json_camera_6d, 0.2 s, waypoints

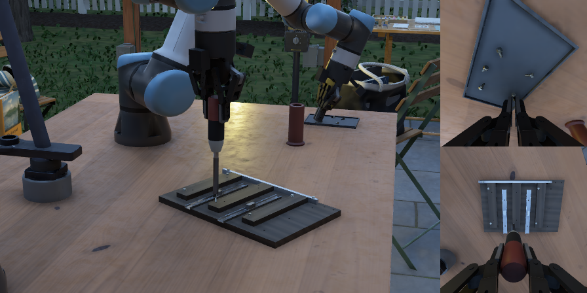R -7 -73 1340, 1 95 33, 72 22 -66, 31. L 284 -96 2003, -37 90 22, 20 31 -93, 4. Camera 1324, 0 -95 -31
{"right": {"position": [-0.007, -0.073, 1.340], "rotation": [0.692, -0.243, 0.680, 0.722, 0.218, -0.657], "gripper": 0.031}, "left": {"position": [0.284, -0.096, 2.003], "rotation": [0.904, 0.304, 0.300, 0.205, 0.308, -0.929], "gripper": 0.004}}

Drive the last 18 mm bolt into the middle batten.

{"right": {"position": [-0.008, -0.072, 1.340], "rotation": [0.692, -0.243, 0.680, 0.722, 0.218, -0.657], "gripper": 0.010}, "left": {"position": [0.291, -0.095, 2.004], "rotation": [0.904, 0.303, 0.300, 0.205, 0.308, -0.929], "gripper": 0.007}}
